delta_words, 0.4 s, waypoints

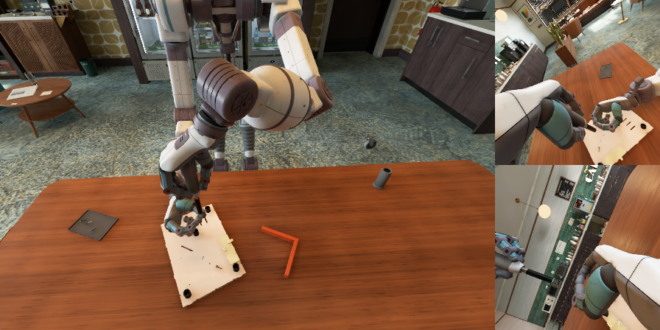R -148 573 362, 87 -20 -45, -45 7 -89, 0, tips 24 51 133, 28 65 134, 9 56 79. L -134 400 354, 9 100 -1, 95 -8 31, 19, tips 22 -39 152, 35 -81 154, 9 -76 154. Base. Camera 1487, -1 68 73, 100 2 0

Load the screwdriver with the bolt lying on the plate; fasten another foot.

R right 0 open 1t501508496i501493496m500500500 L left 2 down 1 near 1 tipaway 0 close 14t503470489i496520493m499514494 B500500500
